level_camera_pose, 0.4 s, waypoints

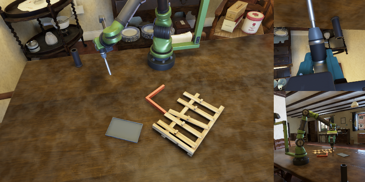R -196 524 770, -41 66 63, -84 0 -54, 29. Camera 1508, -3 74 67, 100 4 0
R451631442459566563416500446029

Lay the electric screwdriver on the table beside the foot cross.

R482640421484583554404500472000
